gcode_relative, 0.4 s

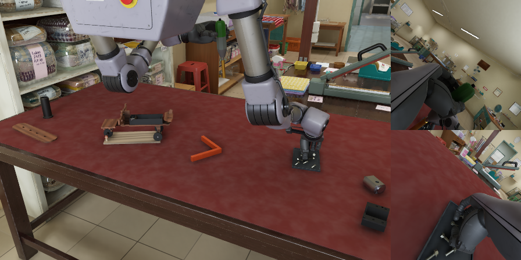R 498 -356 761, 0 0 -100, 99 16 0, 5, tips 16 33 108, 22 61 109, 5 44 74, -11 40 66, -27 38 60. L 453 -20 1204, -49 -87 -5, -85 49 -20, 27, tips 15 -25 124, 22 -66 125, 5 -67 125, -13 -66 121, -31 -62 109. Base. Camera -652 -490 1391, 80 41 -43, 46 -89 -1

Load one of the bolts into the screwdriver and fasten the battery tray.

T1 G91 G1 X-0.8 Y-1.3 Z-3.9 A0.0 B0.0 C0.0 S5.2
T2 G91 G1 X0.0 Y0.0 Z0.0 A0.0 B0.0 C0.0 S12.4
